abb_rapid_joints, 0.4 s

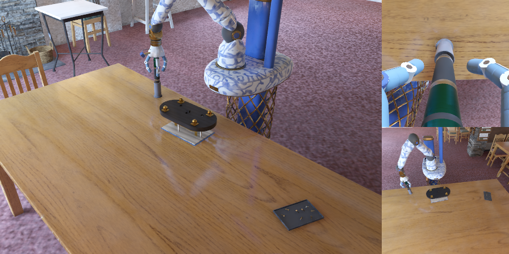R joints 30 35 -32 119 34 34 37, 283 -333 153, 2 -1 -100, -54 -84 0, 65, tips 0 -41 147, 35 20 147, -35 20 147. Torso joints 596. Base. Camera 1389 1077 933, -58 -60 -54, -72 70 0
MoveAbsJ [30.0,35.0,-31.8,119.3,34.1,33.7,36.6], vmax, fine, tool0;
g_MoveTo 65.1;
Set_thumb [0.0,-40.6,147.0];
Set_index [35.1,20.0,146.5];
Set_middle [-35.3,20.1,146.7];
Set_torso [596.1];
Set_base [0.0,0.0,0.0];

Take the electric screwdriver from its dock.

MoveAbsJ [30.3,35.2,-31.5,119.5,34.4,33.3,36.3], vmax, fine, tool0;
g_MoveTo 55.6;
Set_thumb [0.0,-34.6,147.0];
Set_index [31.1,18.1,146.5];
Set_middle [-30.3,18.1,146.7];
Set_base [0.0,-0.1,0.0];
